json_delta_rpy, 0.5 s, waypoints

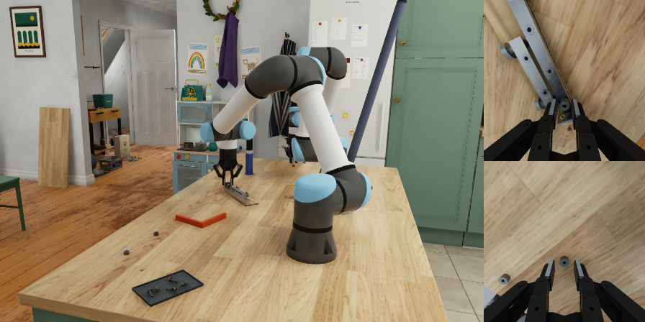R 299 -691 45, 0 0 -100, 64 77 0, 30. L 492 -76 58, 1 0 -100, 94 34 1, 22. Camera -58 1540 522, 28 -94 -21, -96 -29 1

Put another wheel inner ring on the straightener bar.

{"right": {"position": {"x": 1.5, "y": -1.7, "z": -14.4}, "rotation": {"roll": -0.1, "pitch": 0.0, "yaw": 0.0}}, "left": {"position": {"x": -0.1, "y": 0.0, "z": 0.2}}}
